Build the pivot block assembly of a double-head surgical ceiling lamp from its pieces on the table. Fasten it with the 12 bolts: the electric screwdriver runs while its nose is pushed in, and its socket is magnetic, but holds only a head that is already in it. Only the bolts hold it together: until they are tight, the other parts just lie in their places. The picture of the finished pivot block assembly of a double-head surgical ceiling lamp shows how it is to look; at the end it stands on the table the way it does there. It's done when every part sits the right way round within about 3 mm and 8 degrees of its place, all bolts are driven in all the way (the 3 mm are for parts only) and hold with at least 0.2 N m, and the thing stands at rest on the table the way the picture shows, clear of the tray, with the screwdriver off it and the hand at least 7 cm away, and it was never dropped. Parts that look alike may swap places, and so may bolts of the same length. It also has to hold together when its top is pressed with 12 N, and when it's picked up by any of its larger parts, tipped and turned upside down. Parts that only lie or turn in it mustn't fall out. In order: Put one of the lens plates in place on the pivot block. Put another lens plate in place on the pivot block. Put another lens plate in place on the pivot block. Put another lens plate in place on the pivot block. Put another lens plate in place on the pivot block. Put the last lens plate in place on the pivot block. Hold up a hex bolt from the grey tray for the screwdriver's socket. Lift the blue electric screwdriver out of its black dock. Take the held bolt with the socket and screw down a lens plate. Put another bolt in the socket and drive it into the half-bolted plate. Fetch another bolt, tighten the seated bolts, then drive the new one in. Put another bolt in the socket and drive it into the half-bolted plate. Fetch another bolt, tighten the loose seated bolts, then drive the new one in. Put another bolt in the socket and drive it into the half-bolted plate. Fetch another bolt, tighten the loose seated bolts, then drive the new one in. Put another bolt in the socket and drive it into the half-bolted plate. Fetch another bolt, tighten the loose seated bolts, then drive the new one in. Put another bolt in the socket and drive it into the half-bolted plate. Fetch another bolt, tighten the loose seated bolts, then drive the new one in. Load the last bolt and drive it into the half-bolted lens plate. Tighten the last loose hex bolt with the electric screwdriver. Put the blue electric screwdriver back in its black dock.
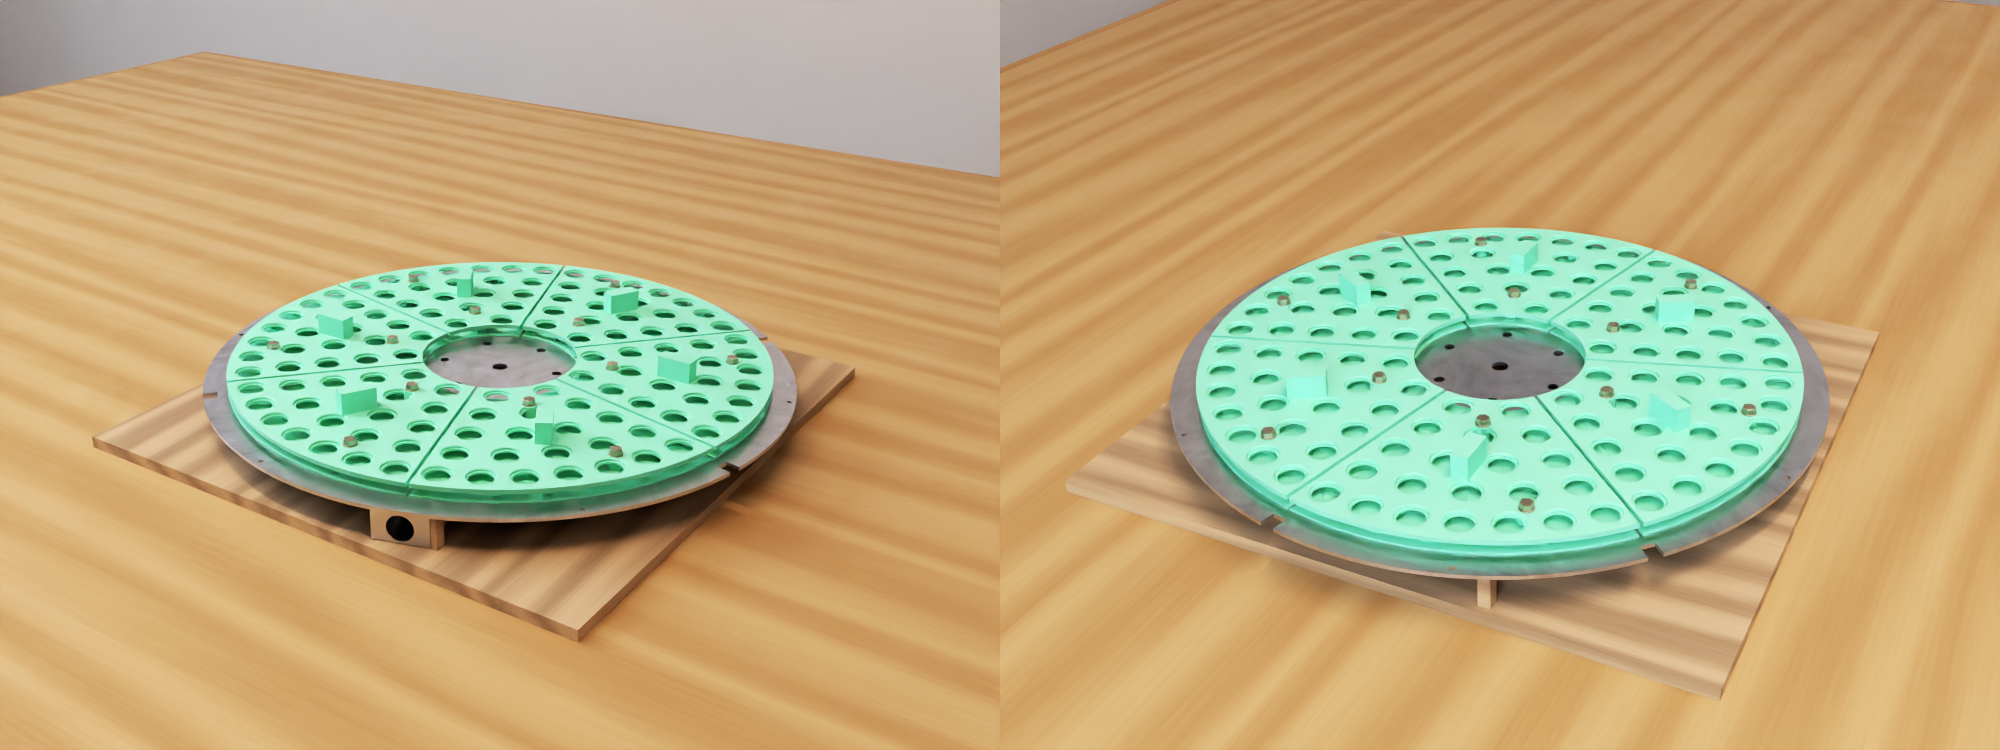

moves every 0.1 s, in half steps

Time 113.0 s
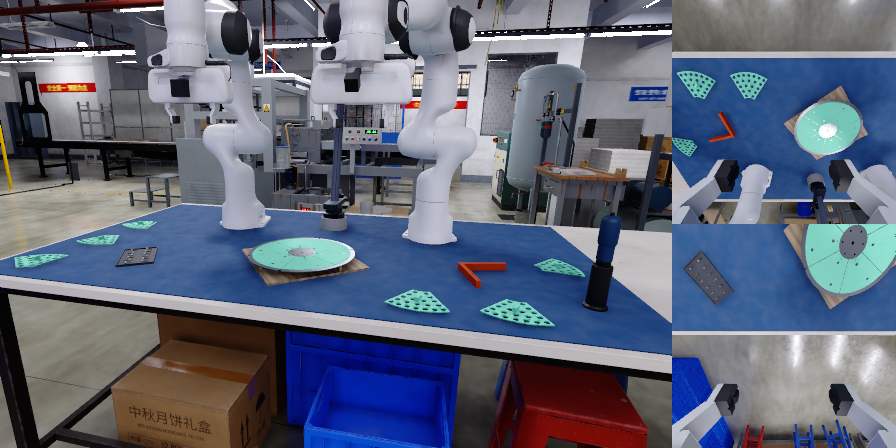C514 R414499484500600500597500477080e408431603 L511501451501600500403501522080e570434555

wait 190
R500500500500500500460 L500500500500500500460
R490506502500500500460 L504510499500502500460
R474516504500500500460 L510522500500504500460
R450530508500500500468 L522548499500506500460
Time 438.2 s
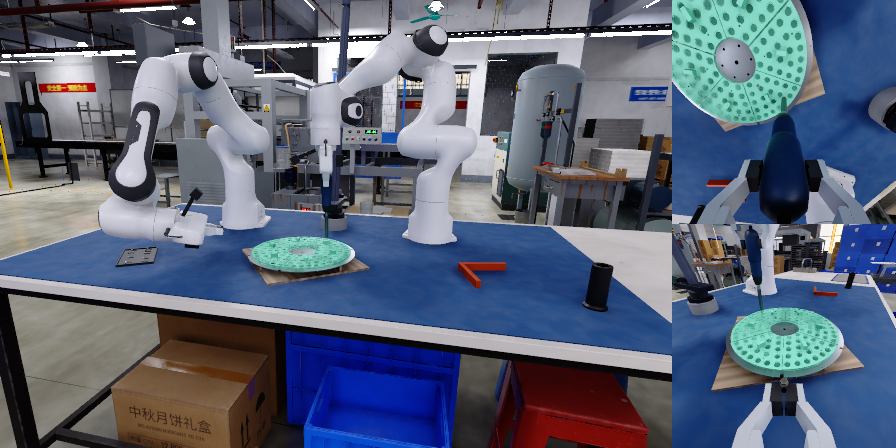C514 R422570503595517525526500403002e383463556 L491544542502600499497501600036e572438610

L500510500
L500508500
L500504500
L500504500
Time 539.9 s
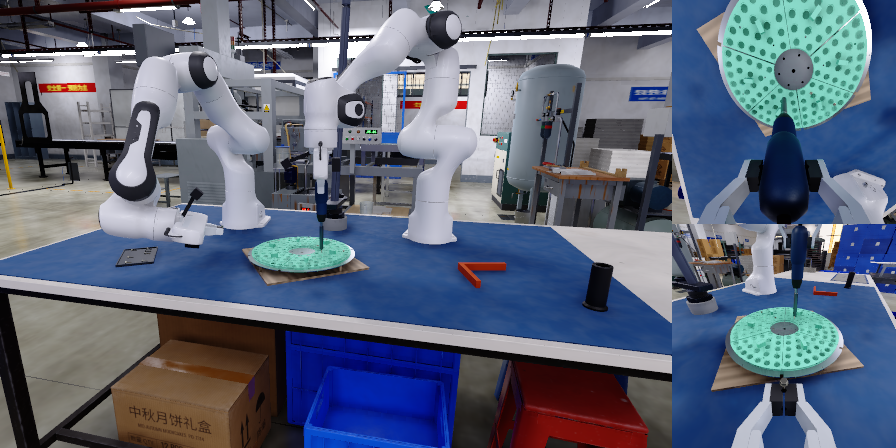C514 R422570503595517525525500403002e383462556 L488544513501600499497501600036e569431575

L499502502
L500502500
L500502500
L500502500
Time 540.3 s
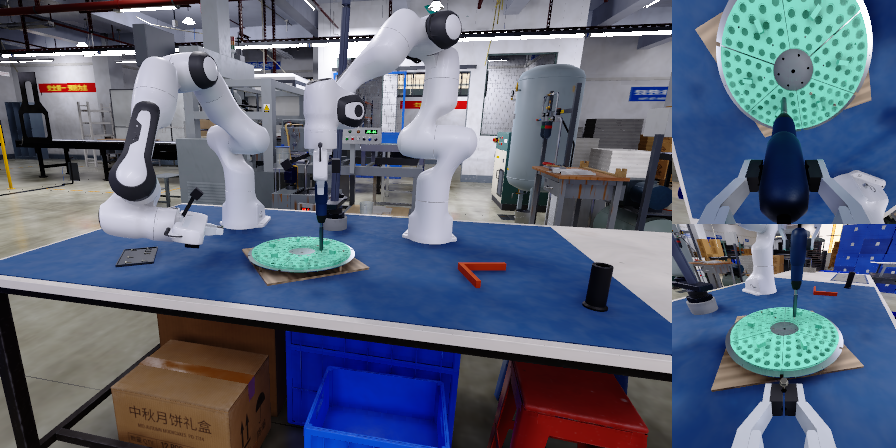C514 R422570503595517525525500403002e383462556 L488545513501600499497501600036e569431574

L500502500
L500504500
hold
hold
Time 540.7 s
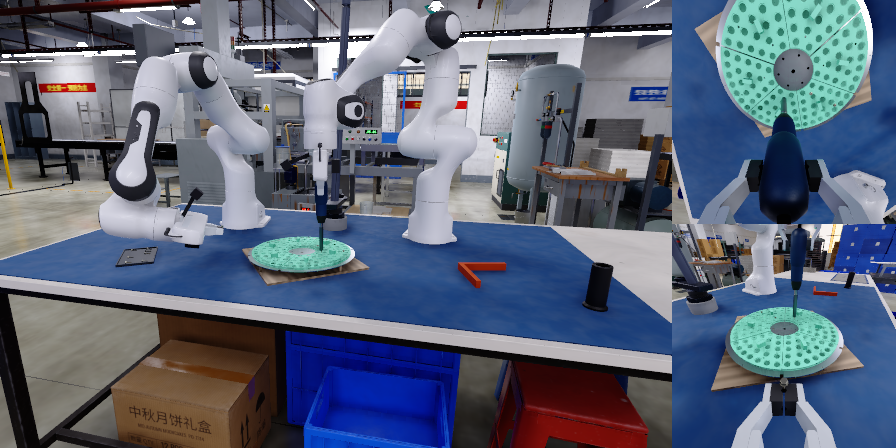C514 R422570503595517525525500403002e383462556 L488545513501600500497500600036e568432574

hold
hold
hold
hold
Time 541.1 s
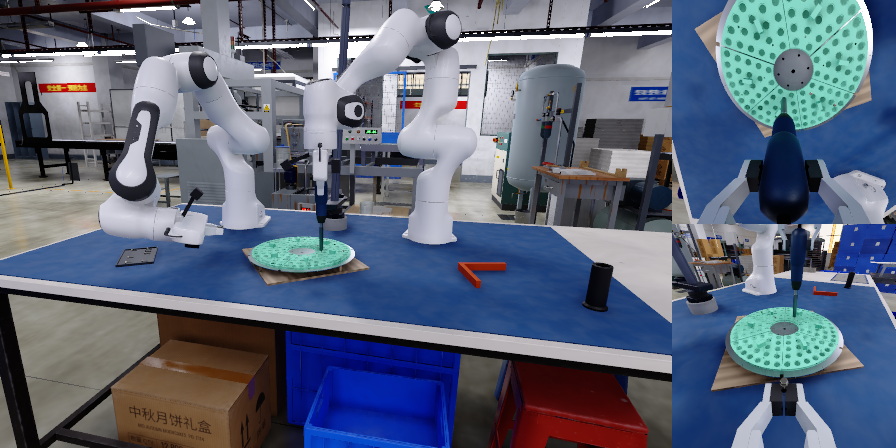C514 R422570503595517525525500403002e383462556 L488545513501600500497500600036e568432574

hold
hold
hold
hold
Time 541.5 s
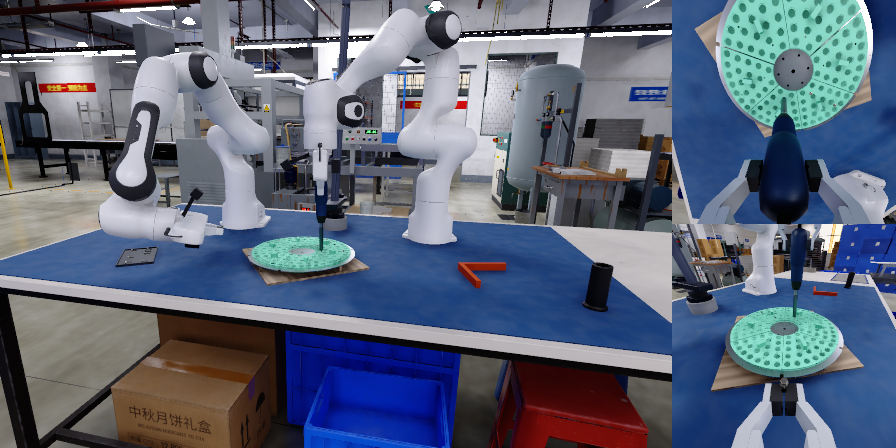C514 R422570503595517525525500403002e383462556 L488545513501600500497500600036e568432574

hold
hold
hold
hold
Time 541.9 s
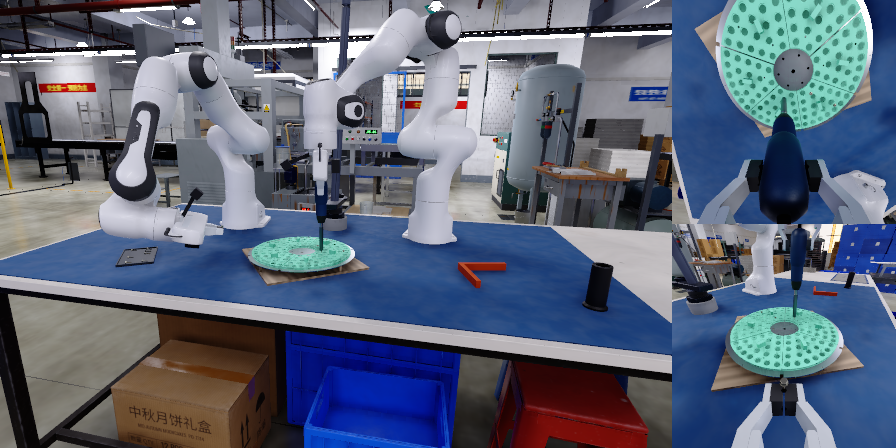C514 R422570503595517525525500403002e383462556 L488545513501600500497500600036e568432574

hold
hold
hold
hold
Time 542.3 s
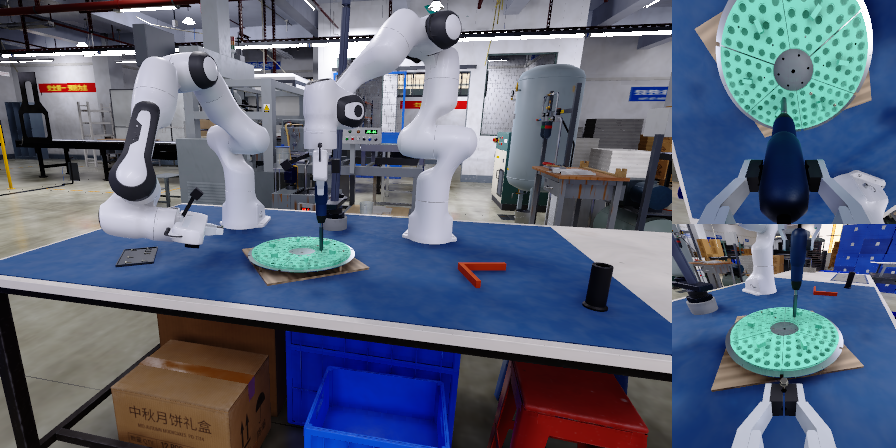C514 R422570503595517525525500403002e383462556 L488545513501600500497500600036e568432574

hold
hold
hold
hold
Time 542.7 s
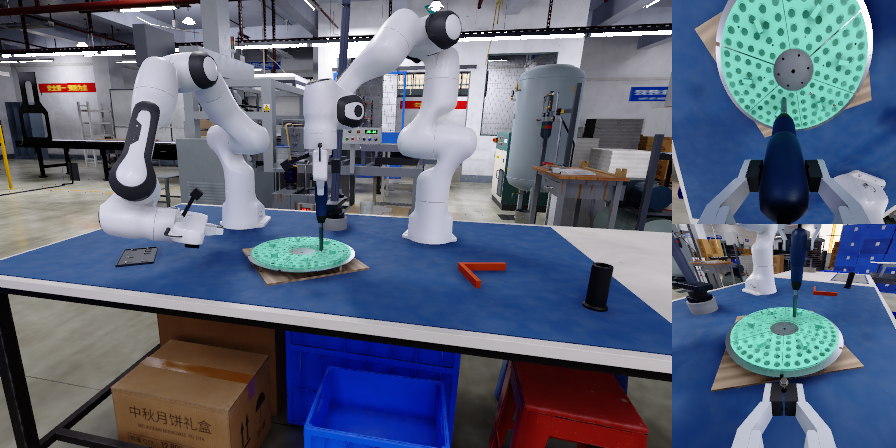C514 R422570503595517525525500403002e383462556 L488545513501600500497500600036e568432574

hold
hold
hold
hold
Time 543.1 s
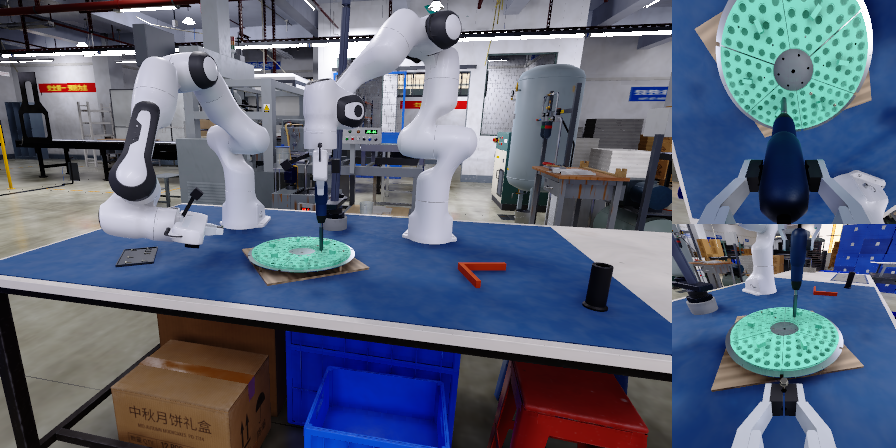C514 R422570503595517525525500403002e383462556 L488545513501600500497500600036e568432574

hold
hold
L500502500
L500498500
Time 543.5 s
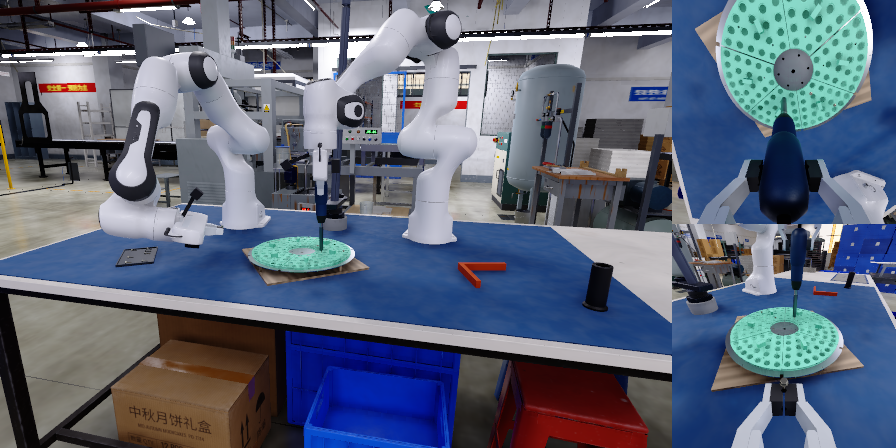C514 R422570503595517525525500403002e383462556 L488545513501600500497500600036e568432574

hold
L500496500
hold
L500496500
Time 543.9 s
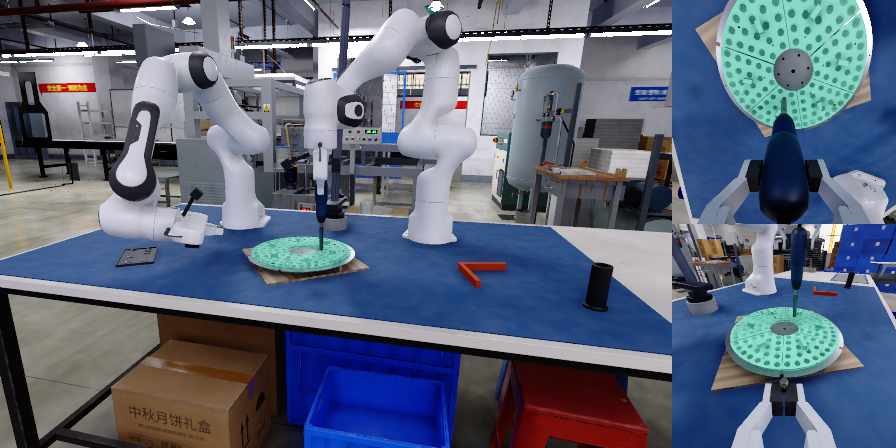C514 R422570503595517525525500403002e383462556 L488545513501600500497501600036e569431574

hold
hold
L500500500
L500502500
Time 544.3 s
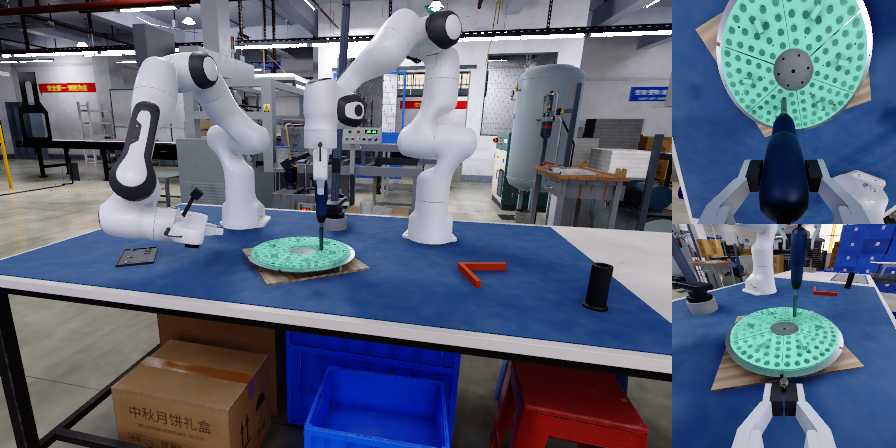C514 R422570503595517525525500403002e383462556 L488545513501600499497501600036e569431574

L502504500
L502504500
hold
hold
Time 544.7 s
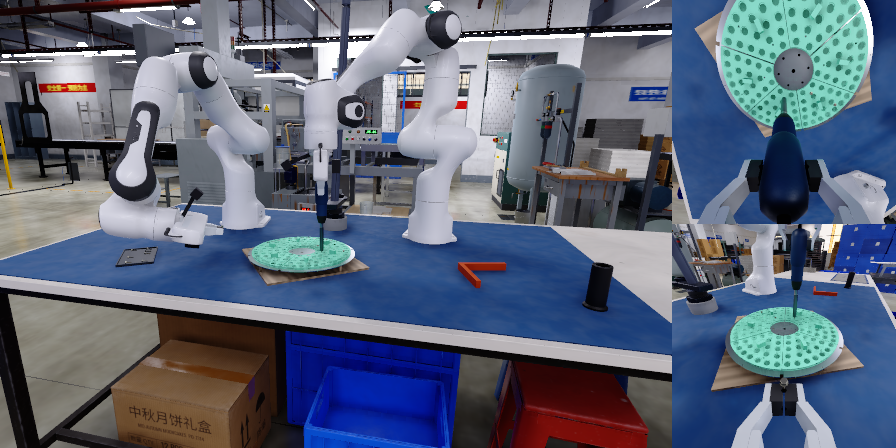C514 R422570503595517525525500403002e383462556 L488545513501600500497500600036e569432574

hold
hold
hold
hold
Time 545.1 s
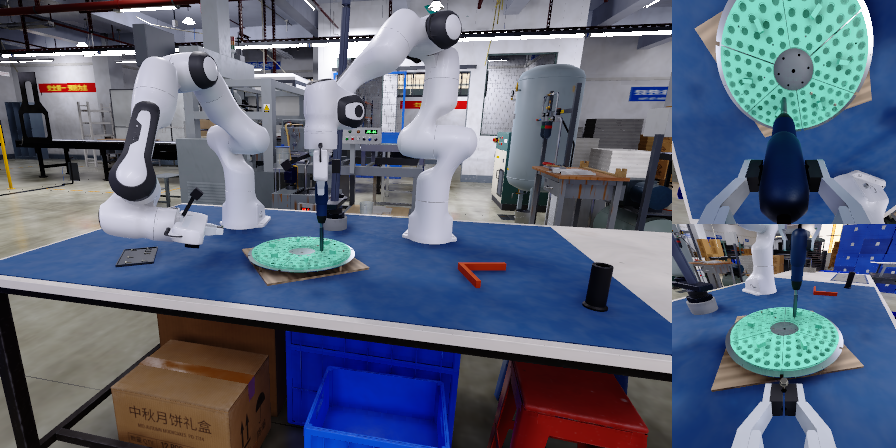C514 R422570503595517525525500403002e383462556 L488545513501600500497500600036e569432574

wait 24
L500504500
hold
L500506500
L500508502
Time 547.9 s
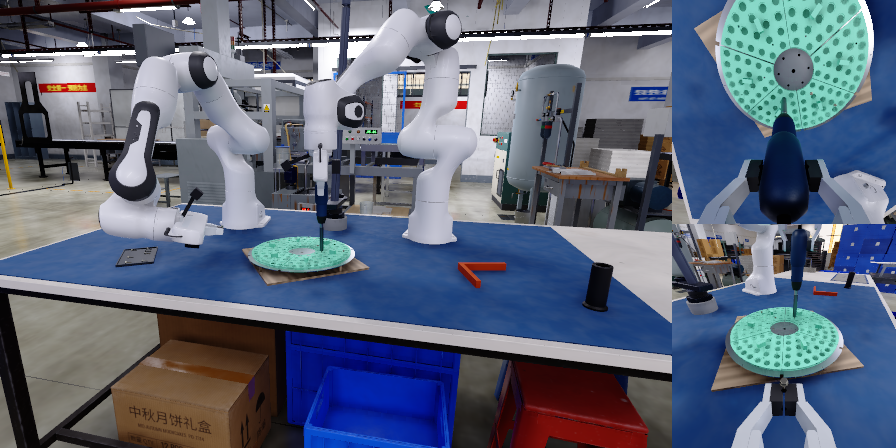C514 R422570503595517525525500403002e383462556 L488545513501600500497500600036e568432574

L500508502
L500508502
hold
hold
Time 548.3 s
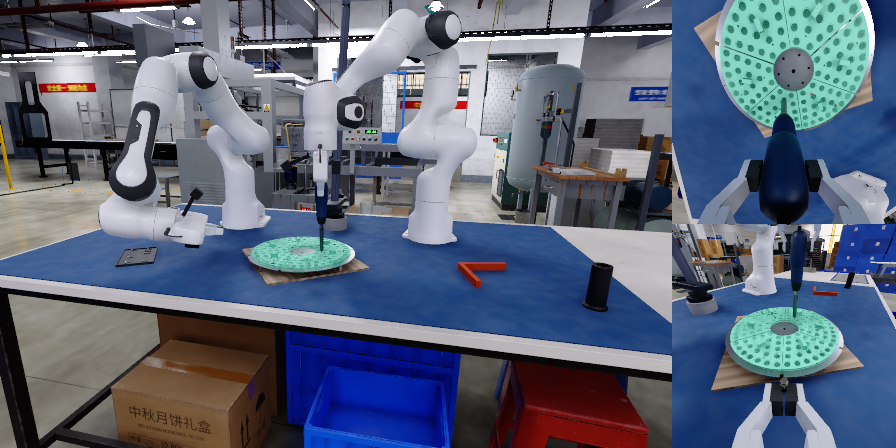C514 R422570503595517525525500403002e383462556 L488546513501600499497501600036e568432574

hold
L502508500
hold
hold
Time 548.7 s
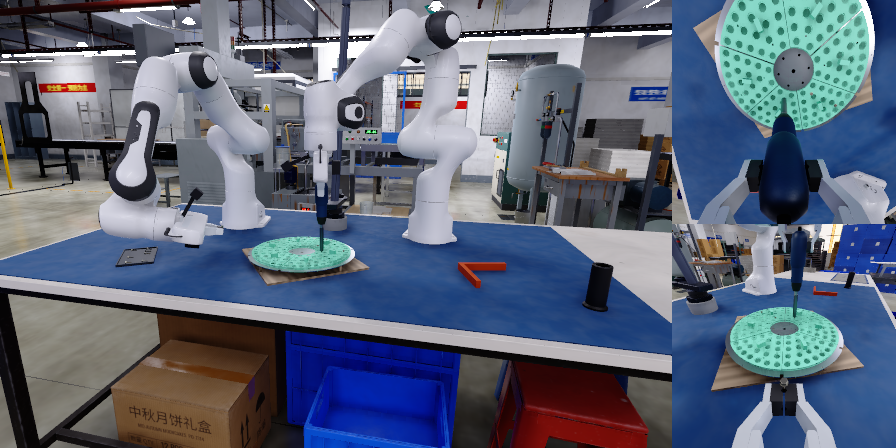C514 R422570503595517525525500403002e383462556 L488546513501600500497500600036e568432573

hold
hold
L500508502
hold
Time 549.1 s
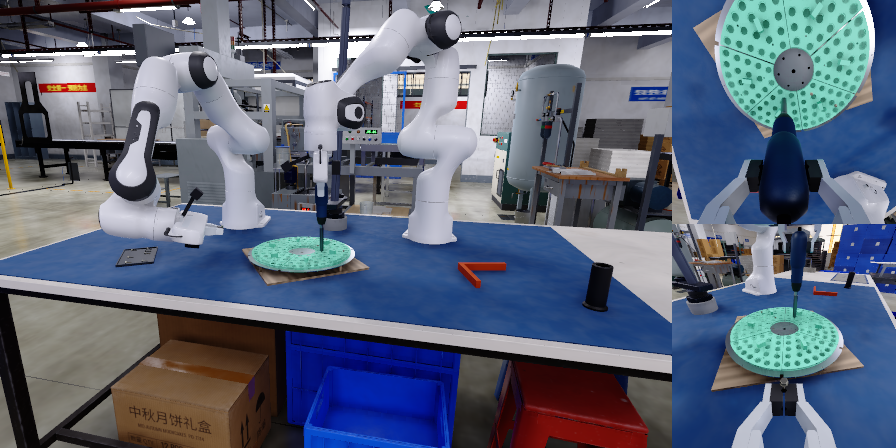C514 R422570503595517525525500403002e383462556 L488546513501600499497501600036e568432573

hold
hold
hold
L502508501
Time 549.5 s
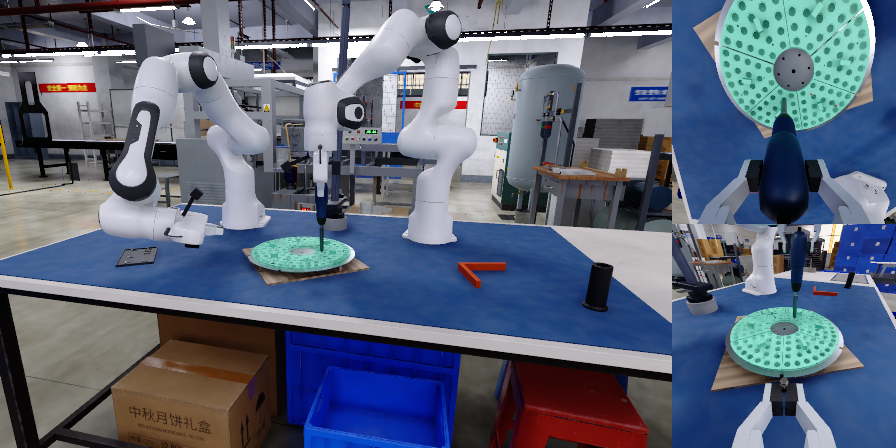C514 R422570503595517525525500403002e383462556 L488546513501600499497501600036e568432573

hold
hold
hold
hold
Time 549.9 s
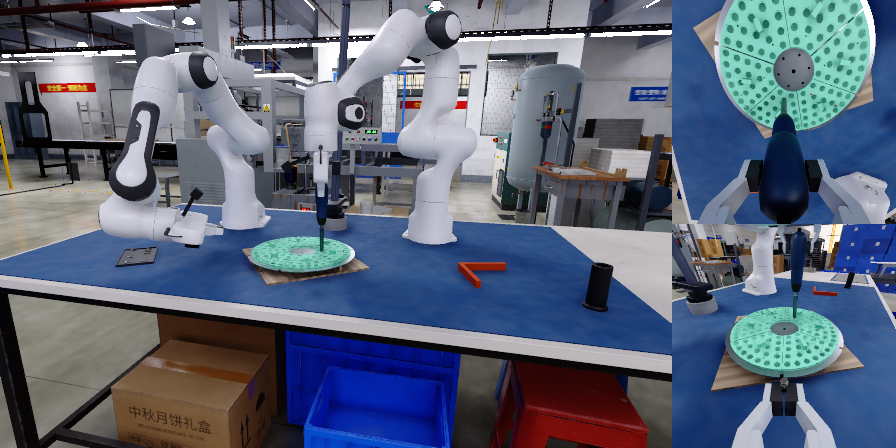C514 R422570503595517525525500403002e383462556 L489546513501600499497501600036e568432573

L500508500
hold
hold
hold
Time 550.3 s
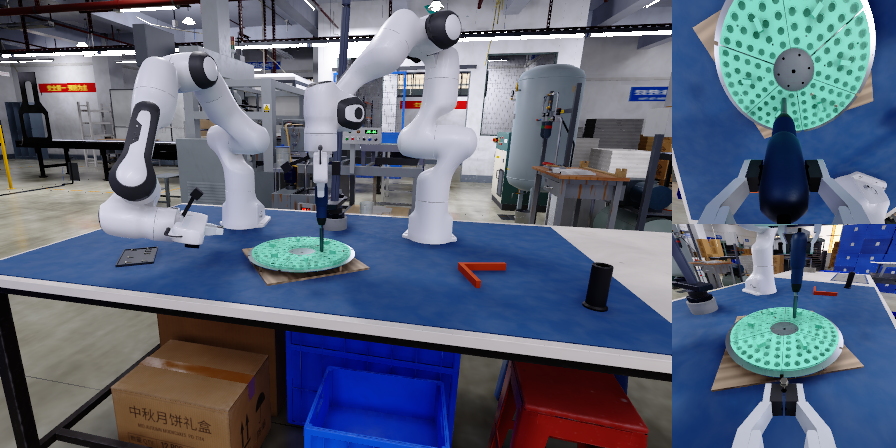C514 R422570503595517525525500403002e383462556 L488547513501600500497501600036e568432573

hold
hold
hold
hold
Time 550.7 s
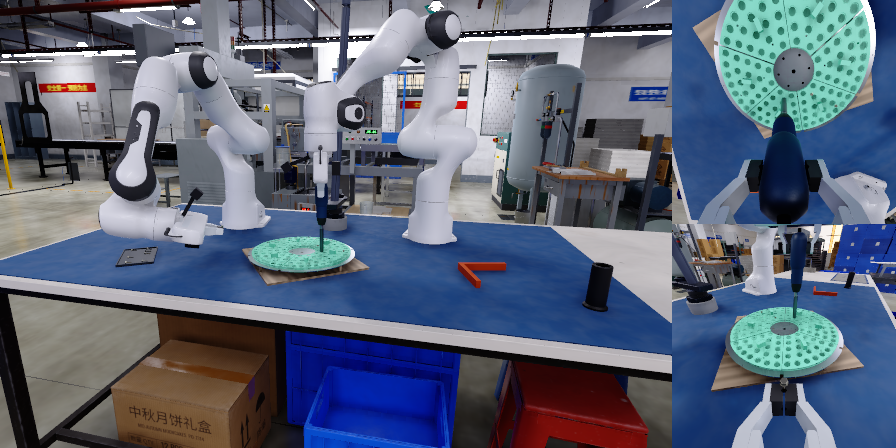C514 R422570503595517525525500403002e383462556 L488547513501600500497501600036e568432573

hold
hold
L500508502
hold
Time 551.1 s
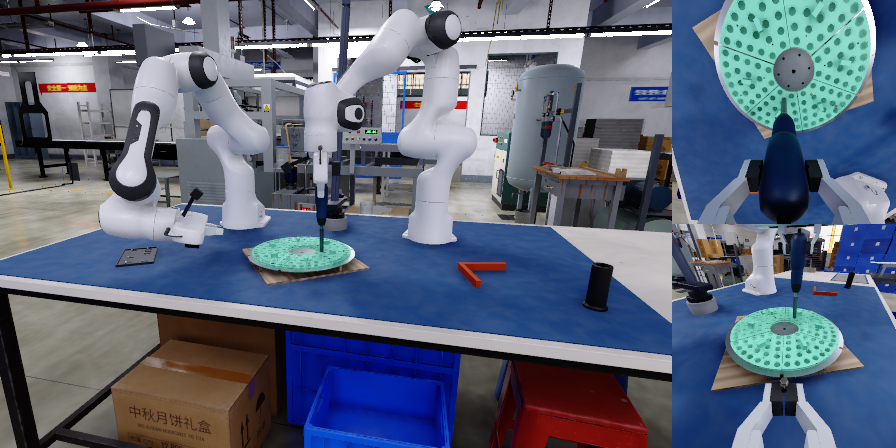C514 R422570503595517525525500403002e383462556 L488547513501600499497501600036e568432573

hold
hold
hold
hold
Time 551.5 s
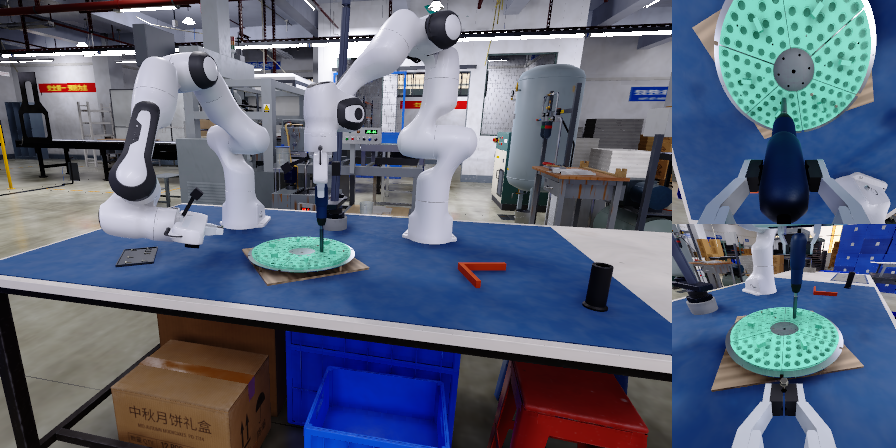C514 R422570503595517525525500403002e383462556 L488547513501600499497501600036e568432573

hold
hold
hold
hold
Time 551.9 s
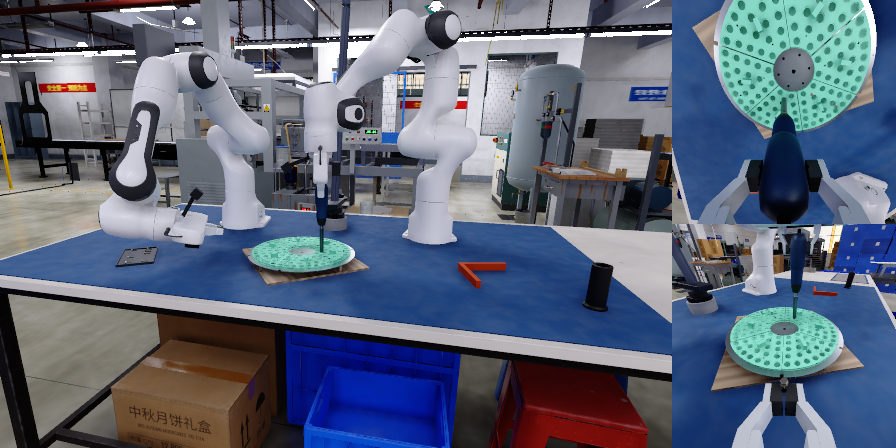C514 R422570503595517525525500403002e383462556 L488547513501600499497501600036e568432573

hold
hold
hold
hold
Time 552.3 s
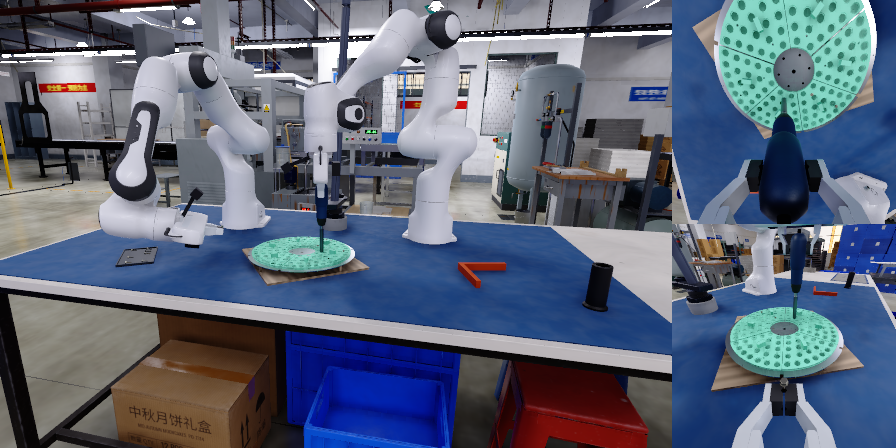C514 R422570503595517525525500403002e383462556 L488547513501600499497501600036e568432573

hold
hold
hold
hold
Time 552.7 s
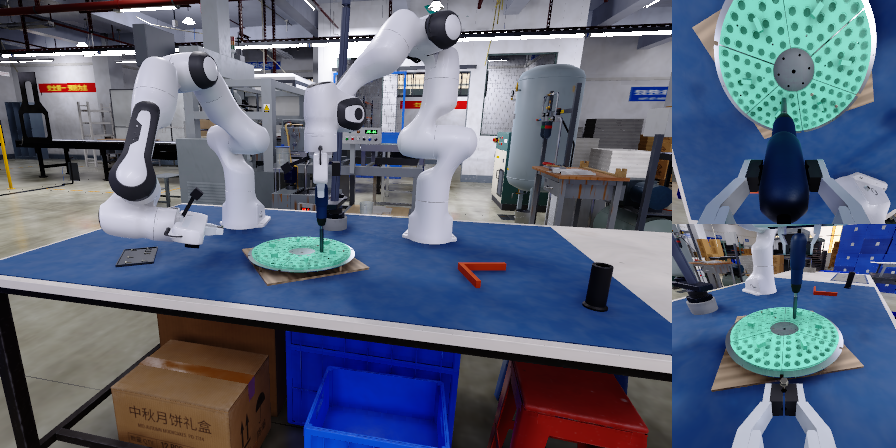C514 R422570503595517525525500403002e383462556 L488547513501600499497501600036e568432573

hold
hold
hold
hold
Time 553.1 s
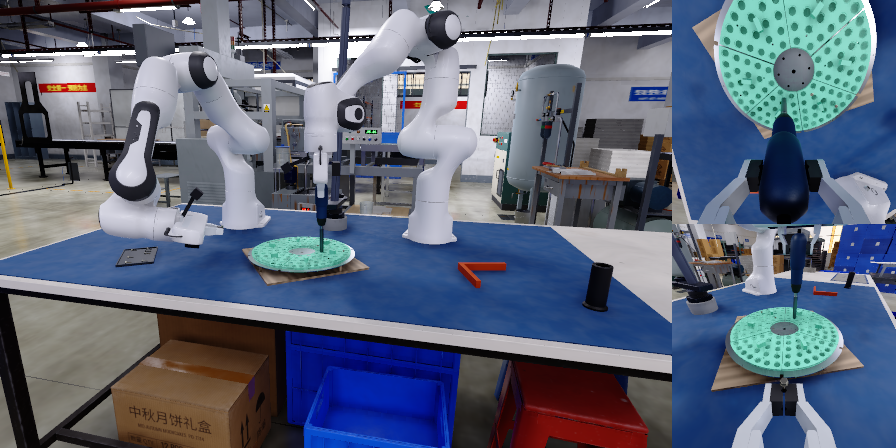C514 R422570503595517525525500403002e383462556 L488547513501600499497501600036e568432573

hold
L500502500
L500496500
L500486502
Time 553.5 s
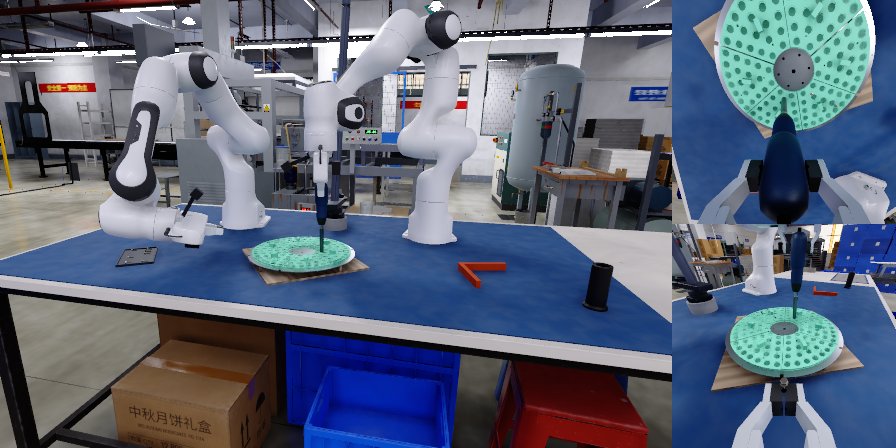C514 R422570503595517525525500403002e383462556 L489546513501600499497501600036e568432573

L500476502
L511470502
L529480501
L547492505
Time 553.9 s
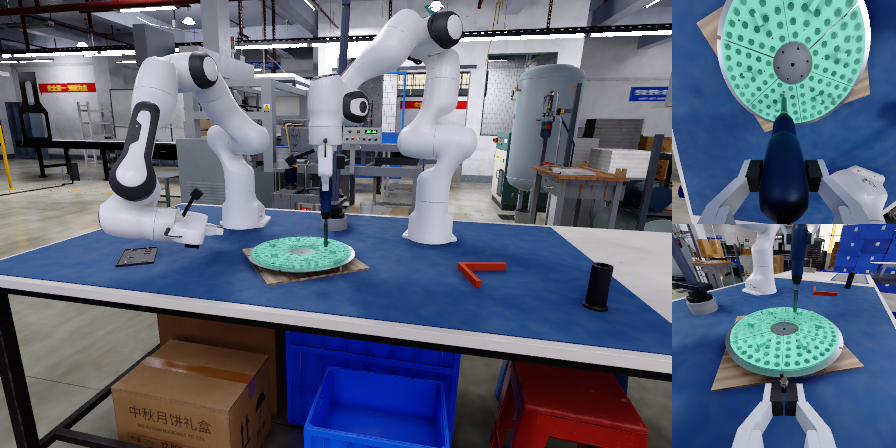C514 R422570503595517525525500403002e383462556 L493542513501600499497501600036e571431579

L557496507
L553498506
L544500504
L530502503
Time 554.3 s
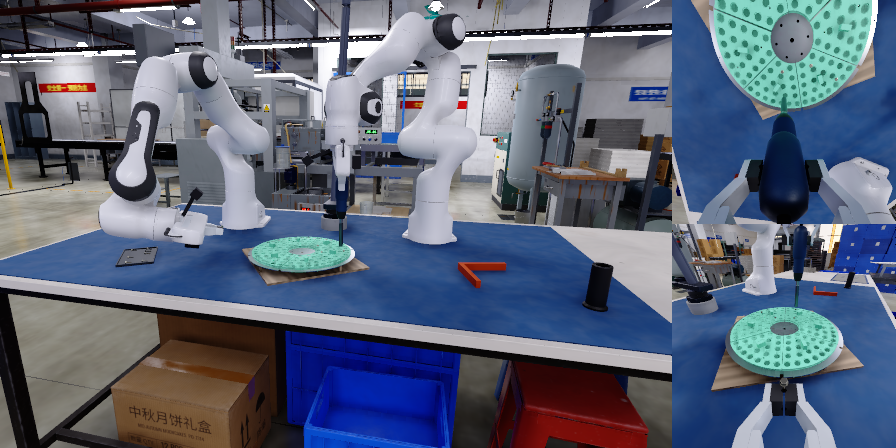C514 R422570503595517525525500403002e383462556 L503542514501600499497501600036e575431587

L513506503
L502506501
L500504500
hold
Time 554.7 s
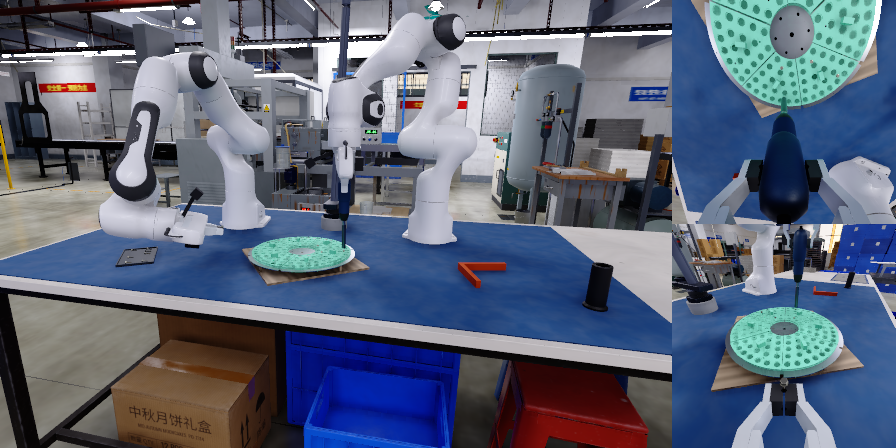C514 R422570503595517525525500403002e383462556 L504544514501600500497501600036e576431587

L500498500
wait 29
L500500500
L500504500
L500508502
L500508502
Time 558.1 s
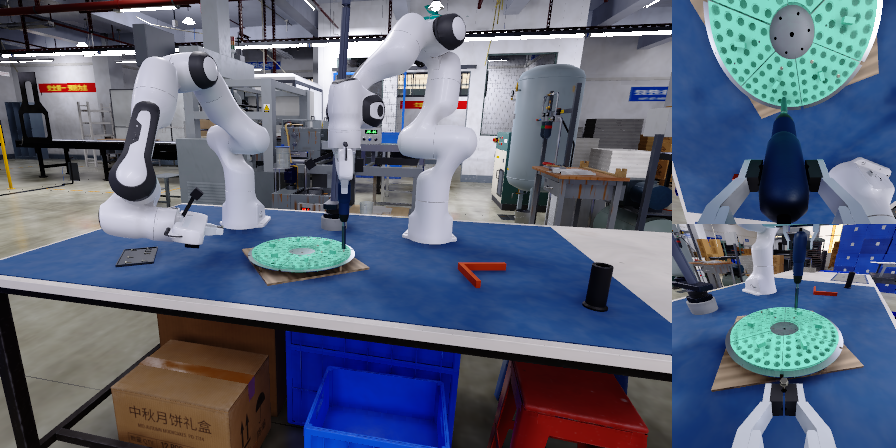C514 R422570503595517525525500403002e383462556 L504545515501600500497501600036e575431587

L500506500
L500504500
L502504500
L502504500
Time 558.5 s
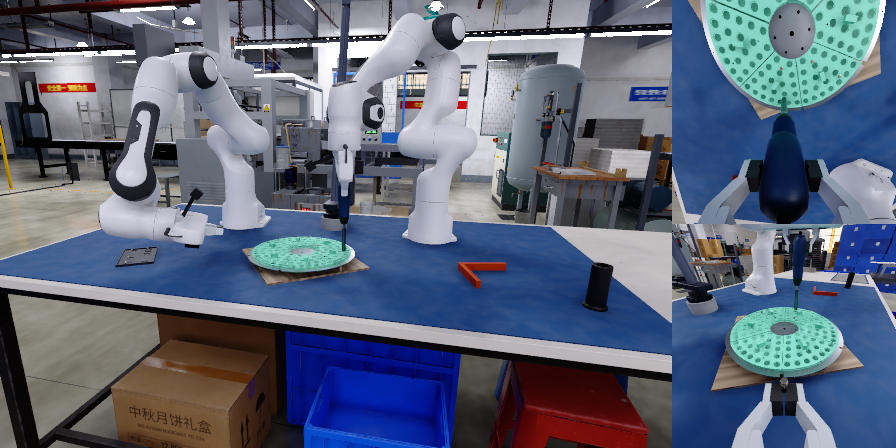C514 R422570503595517525525500403002e383462556 L504546515501600499497501600036e575431586

L500506500
L500506502
L500506502
L500508502
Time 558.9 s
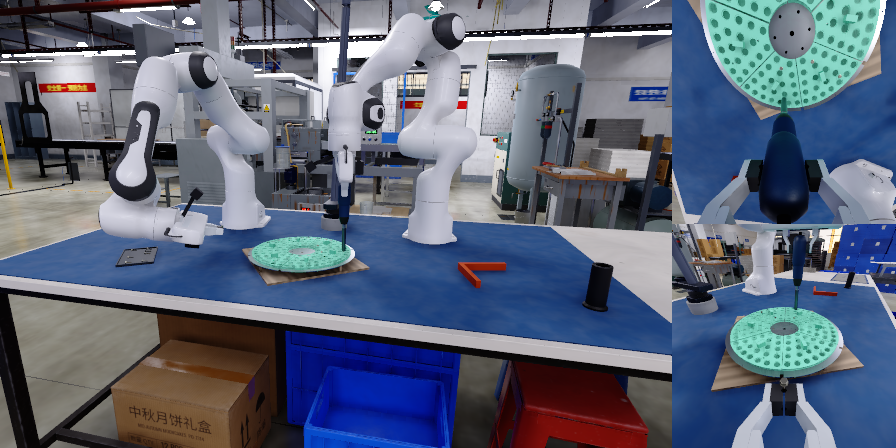C514 R422570503595517525525500403002e383462556 L504546515501600499497501600036e575431586

hold
hold
L502506500
hold
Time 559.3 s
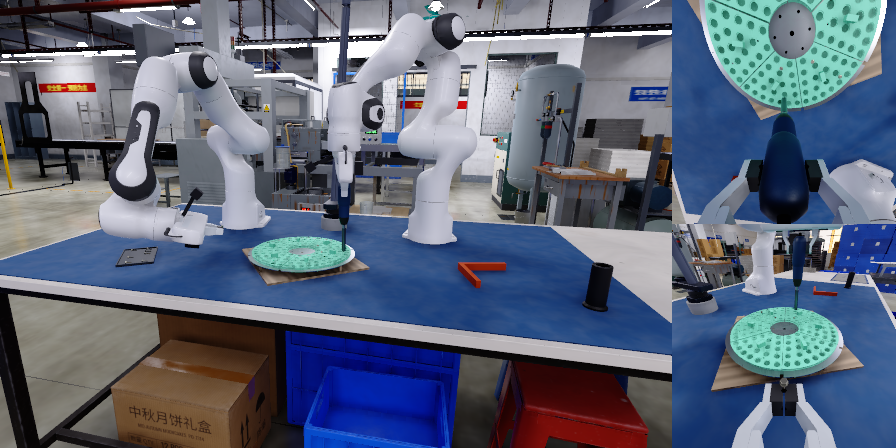C514 R422570503595517525525500403002e383462556 L504547515501600499497501600036e575431585

hold
L500506502
hold
L500508500
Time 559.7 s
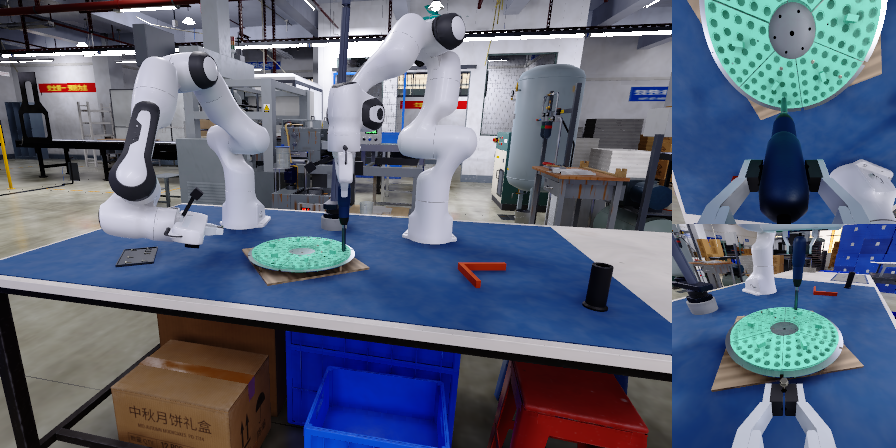C514 R422570503595517525525500403002e383462556 L504547515501600499497501600036e574431585

hold
hold
L502506501
hold
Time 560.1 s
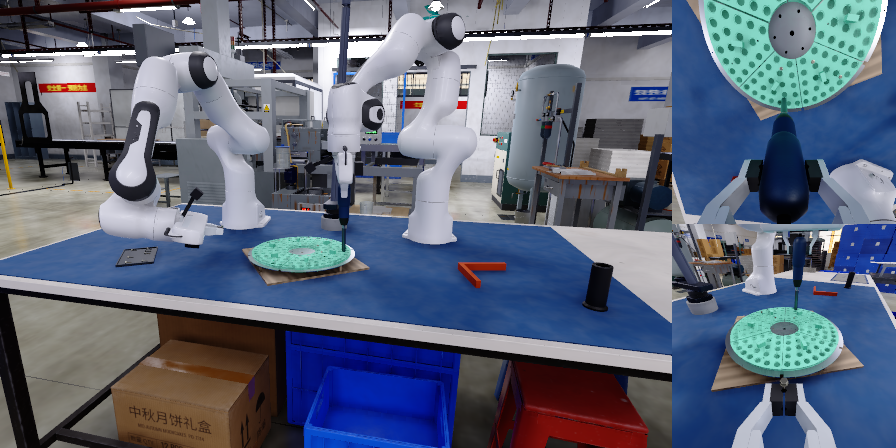C514 R422570503595517525525500403002e383462556 L504547515501600500497500600036e574431585

hold
hold
hold
hold
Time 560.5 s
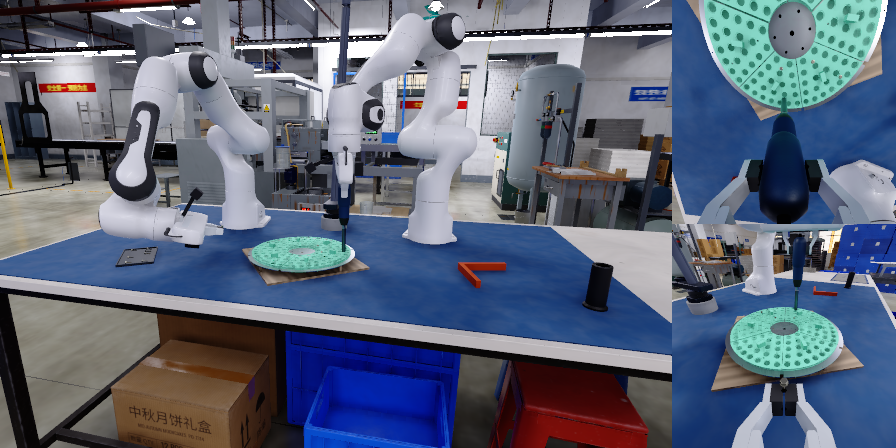C514 R422570503595517525525500403002e383462556 L504547515501600499497501600036e574431585

hold
hold
hold
hold
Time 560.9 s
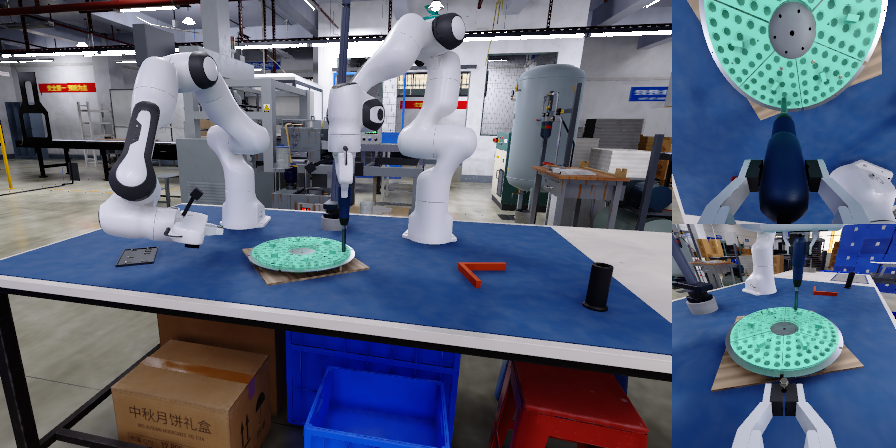C514 R422570503595517525525500403002e383462556 L504547515501600500497500600036e574431585

hold
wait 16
L500498502
L500490502
L500476502
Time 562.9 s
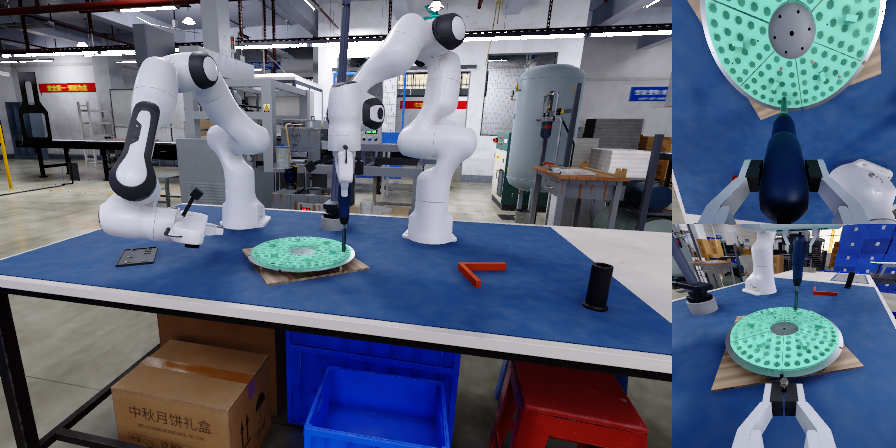C514 R422570503595517525525500403002e383462556 L504546515501600499497501600036e575431586

L496462501
L477454497
L453454493
L429456488
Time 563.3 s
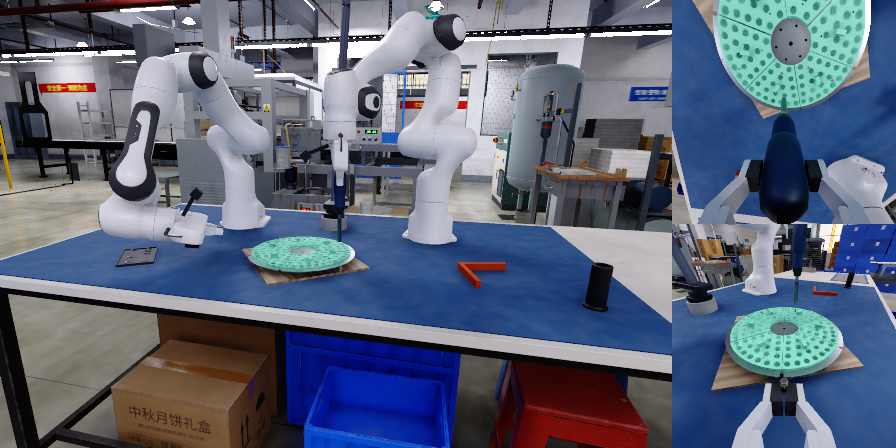C514 R422570503595517525525500403002e383462556 L499538514501600499497501600036e576431588

L412458484
L406460484
L406460484
L406462486
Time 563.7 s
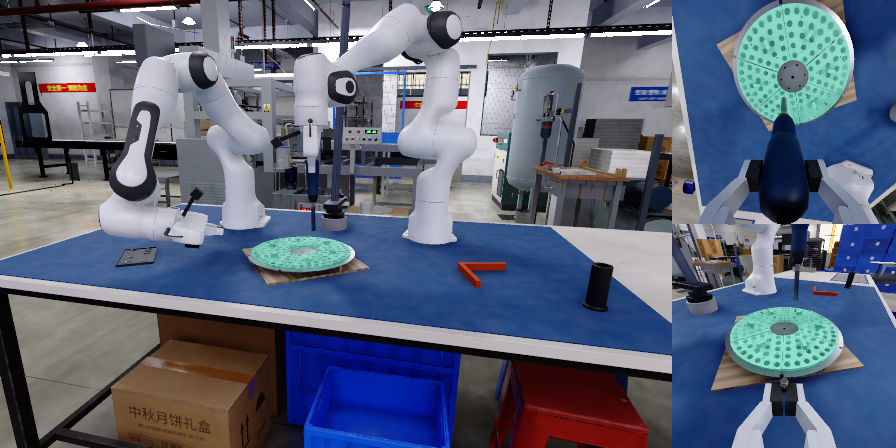C514 R422570503595517525525500403002e383462556 L480529511502600499497501600036e569431576

L404464486
L402468487
L402472485
L402476485
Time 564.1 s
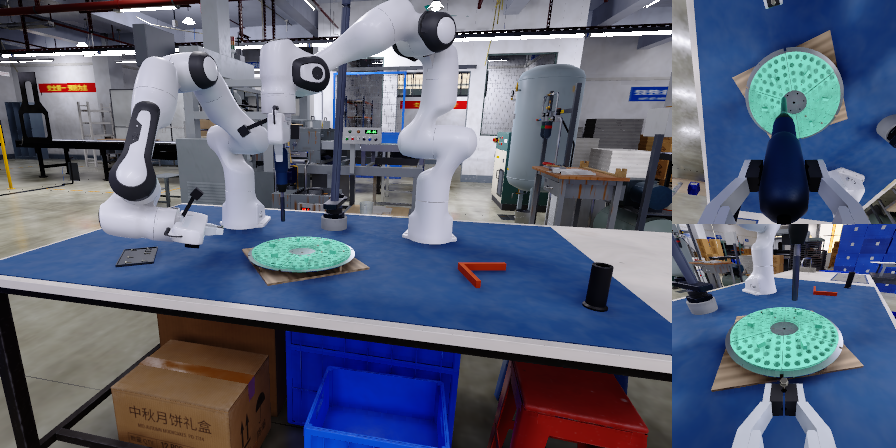C514 R422570503595517525525500403002e383462556 L459522509502600499497501600036e561435561

L400480485
L400484485
L402488487
L414490486
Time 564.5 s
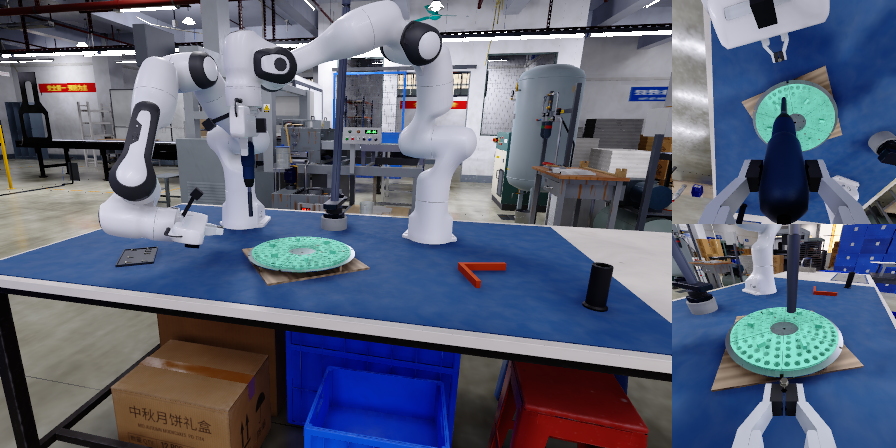C514 R422570503595517525525500403002e383462556 L437519506502600500497500600036e548444546

L425492489
L440496492
L453504493
L468506493
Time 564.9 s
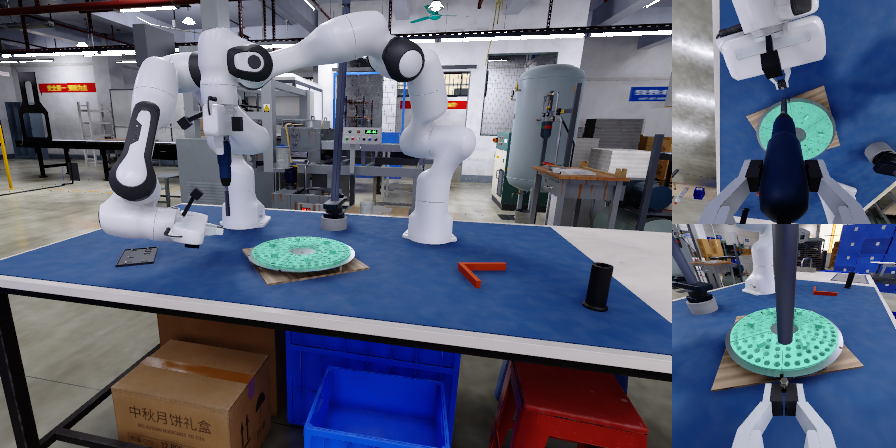C514 R422570503595517525525500403002e383462556 L424519504501600500497501600036e538454540

L479504497
L488498501
hold
hold
